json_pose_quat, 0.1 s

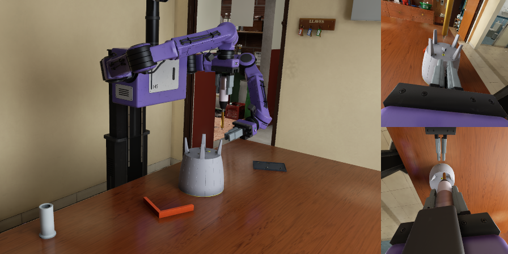R 493 -63 380, 1 0 -100, 100 2 1, 35. L 493 -3 185, -17 -96 -22, -98 18 0, 9. Base. Camera 1289 -1297 619, -59 77 -26, 79 62 4
{"right": {"position": [0.493, -0.063, 0.380], "rotation": [0.003, 0.700, 0.714, 0.005], "gripper": 0.035}, "left": {"position": [0.493, -0.003, 0.185], "rotation": [0.480, 0.502, -0.598, 0.400], "gripper": 0.009}, "base": [0.000, 0.000, 0.000]}

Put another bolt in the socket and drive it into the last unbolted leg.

{"right": {"position": [0.487, -0.130, 0.375], "rotation": [0.003, 0.700, 0.714, 0.002], "gripper": 0.026}, "left": {"position": [0.486, -0.039, 0.186], "rotation": [0.411, 0.543, -0.647, 0.343], "gripper": 0.006}}
